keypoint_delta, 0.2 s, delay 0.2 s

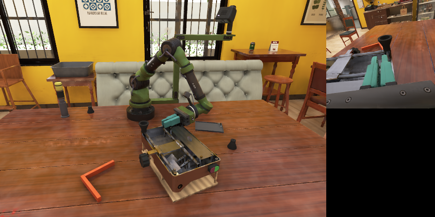R 14 403 731, -86 15 -49, -50 1 87, 8. Camera 535, 0 42 91, 100 -1 0

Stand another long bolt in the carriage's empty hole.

R501505501496498507504497494
